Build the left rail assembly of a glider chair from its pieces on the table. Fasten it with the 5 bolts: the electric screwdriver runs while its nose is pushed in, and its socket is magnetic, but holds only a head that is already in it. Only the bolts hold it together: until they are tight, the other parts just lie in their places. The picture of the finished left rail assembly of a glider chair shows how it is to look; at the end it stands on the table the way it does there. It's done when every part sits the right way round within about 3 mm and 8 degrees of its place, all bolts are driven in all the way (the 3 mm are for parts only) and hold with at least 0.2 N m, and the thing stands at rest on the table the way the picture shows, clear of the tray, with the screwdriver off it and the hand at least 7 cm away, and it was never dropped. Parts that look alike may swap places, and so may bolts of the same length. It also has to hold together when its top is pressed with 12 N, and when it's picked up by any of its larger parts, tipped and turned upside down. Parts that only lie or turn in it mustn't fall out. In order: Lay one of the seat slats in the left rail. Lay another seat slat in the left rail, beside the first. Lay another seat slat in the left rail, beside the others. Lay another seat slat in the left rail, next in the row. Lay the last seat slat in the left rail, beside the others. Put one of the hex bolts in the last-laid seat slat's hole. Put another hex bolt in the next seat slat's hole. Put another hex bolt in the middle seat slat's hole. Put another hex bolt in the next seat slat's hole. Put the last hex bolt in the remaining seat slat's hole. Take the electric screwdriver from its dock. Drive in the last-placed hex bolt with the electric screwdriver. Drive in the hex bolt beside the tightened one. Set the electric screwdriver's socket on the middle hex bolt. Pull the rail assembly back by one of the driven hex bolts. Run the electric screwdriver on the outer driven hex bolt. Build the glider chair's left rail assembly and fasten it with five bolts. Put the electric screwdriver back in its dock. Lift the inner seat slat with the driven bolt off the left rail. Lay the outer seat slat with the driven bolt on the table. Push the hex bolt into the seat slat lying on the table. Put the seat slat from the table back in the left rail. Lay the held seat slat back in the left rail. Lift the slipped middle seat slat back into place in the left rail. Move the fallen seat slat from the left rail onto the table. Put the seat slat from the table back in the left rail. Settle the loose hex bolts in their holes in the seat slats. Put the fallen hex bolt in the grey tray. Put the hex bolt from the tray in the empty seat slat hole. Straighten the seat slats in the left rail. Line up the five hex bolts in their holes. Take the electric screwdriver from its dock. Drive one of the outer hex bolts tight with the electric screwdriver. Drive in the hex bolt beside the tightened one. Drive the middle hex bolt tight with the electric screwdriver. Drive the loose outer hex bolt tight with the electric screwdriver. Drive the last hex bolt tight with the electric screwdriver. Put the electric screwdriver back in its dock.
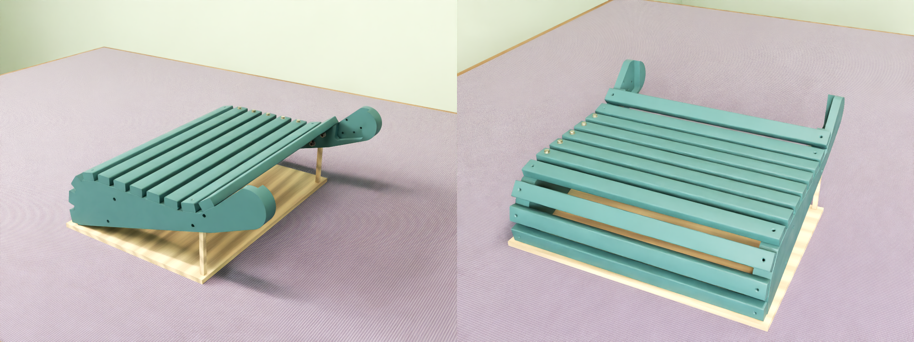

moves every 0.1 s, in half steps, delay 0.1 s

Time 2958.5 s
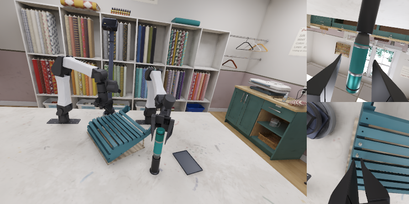C522 R434604463513599501589489457012 L511601386476527407596495474062

hold
hold
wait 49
R498492499499500498540
R494490500497494497540
R487488502494488498535
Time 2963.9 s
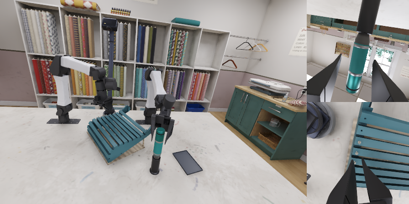C522 R434603463515599501589487457027 L511601386476527407596495474062

R477482506488476497500
R466476509485464495500
R457470512479452494500
R450468514477444493500
R445470515474440495500
